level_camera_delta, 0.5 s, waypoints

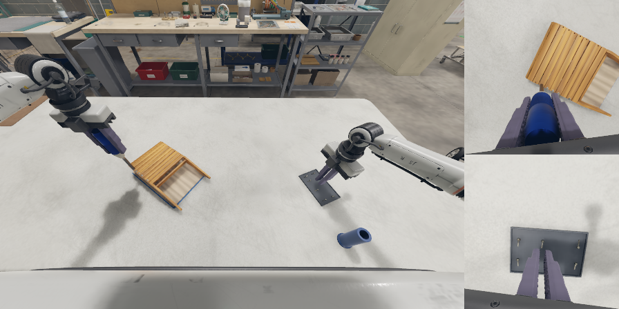R 367 571 312, -5 100 -2, 30 0 -95, 9. L -405 412 345, 0 100 0, 100 0 -1, 37. Base. Head 0 52. Camera 607, 0 79 62, 100 0 0

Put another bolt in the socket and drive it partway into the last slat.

R505517503500499500501 L500502500500500500463 B500500500 E500501
